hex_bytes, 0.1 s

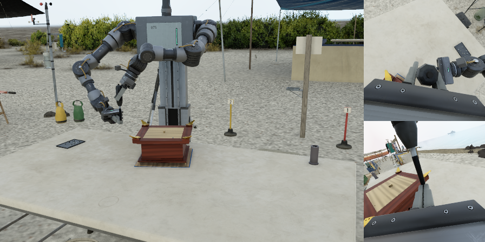R -339 497 1883, 56 18 -81, -82 0 -57, 2. L -343 364 1871, -55 81 -18, -31 1 95, 31. Base. Camera 698, -1 26 97, 100 2 0

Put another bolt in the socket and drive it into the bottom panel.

800800800800800800FFF8017FB7FF800800800FEF800800800
